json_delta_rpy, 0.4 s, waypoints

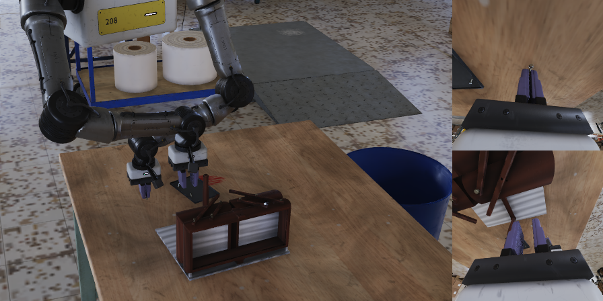R 387 -10 215, 0 0 -100, -26 -97 0, 20. L 126 -2 46, -8 4 -100, -28 -96 -2, 2. Base. Camera 1778 -906 1174, -71 52 -46, 58 81 2

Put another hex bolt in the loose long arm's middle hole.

{"right": {"position": {"x": -37.0, "y": 9.8, "z": -29.2}}, "left": {"position": {"x": 56.6, "y": 6.5, "z": 27.6}, "rotation": {"roll": -3.2, "pitch": -26.3, "yaw": 2.1}, "grip": 0.04}, "base": {"forward": 0.1, "left": 0.2, "turn_left": 0.0}}
